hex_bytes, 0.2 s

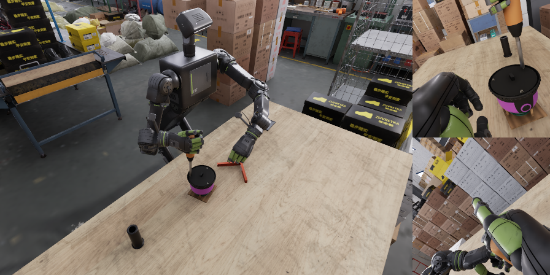R -17 562 705, 84 4 54, 54 0 -84, 0, tips 66 95 79, 22 48 81, 5 44 81, -11 42 80, -29 51 80. L 102 733 720, -42 90 -8, 42 27 87, 2, tips 17 -35 106, 18 -59 108, 7 -43 74, -10 -40 66, -21 -39 59. Base. Camera 884, -1 64 77, 100 1 0

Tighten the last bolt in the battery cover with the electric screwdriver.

7F38087F4800800800FFF800800800800800800800800800800800800800800800800800800800800800FB5800800800800800800800800800800800800800800800800800800
